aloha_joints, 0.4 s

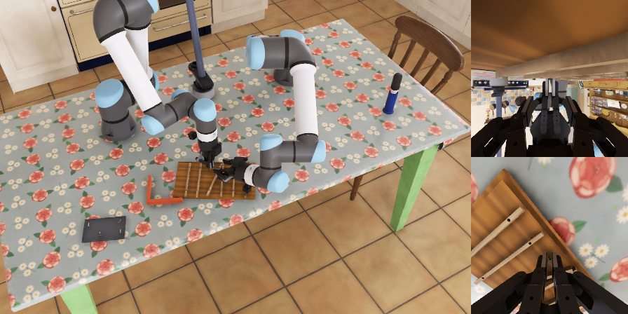R joints 18 12 127 139 90 -7, 446 -155 802, 1 1 -100, -42 91 0, 6. L joints 25 58 54 54 45 24, 504 -126 824, -84 -39 -37, 42 -91 0, 51. Camera 1603 -565 2151, -62 28 -73, 42 91 -1
[0.439, 1.020, 0.938, 0.942, 0.781, 0.420, 0.59, 0.312, 0.213, 2.214, 2.429, 1.568, -0.124, 0.08]

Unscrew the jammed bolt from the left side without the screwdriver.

[0.439, 1.020, 0.937, 0.941, 0.781, 0.419, 0.59, 0.312, 0.215, 2.214, 2.430, 1.568, -0.124, 0.10]
